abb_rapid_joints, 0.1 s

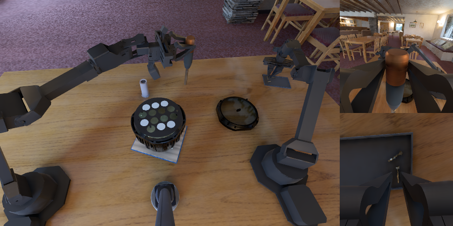R joints -23 53 43 0 84 -4, 588 -688 27, -1 1 -100, 32 95 0, 12. L joints 54 26 60 74 29 106, 373 -121 384, 14 -99 -6, -99 -14 0, 31. Head -6 54. Camera -87 -8 659, 59 -6 -81, -10 -99 0
T_ROB_R: MoveAbsJ [-22.5,52.6,43.5,0.2,84.5,-4.0], vmax, fine, tool0;
T_ROB_R: g_MoveTo 12.4;
T_ROB_L: MoveAbsJ [53.8,25.8,59.6,74.0,29.4,106.0], vmax, fine, tool0;
T_ROB_L: g_MoveTo 30.5;
Set_head [-5.9,53.9];

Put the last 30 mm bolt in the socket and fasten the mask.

T_ROB_R: MoveAbsJ [-22.5,53.1,43.1,0.2,84.3,-4.0], vmax, fine, tool0;
T_ROB_L: g_MoveTo 25.7;
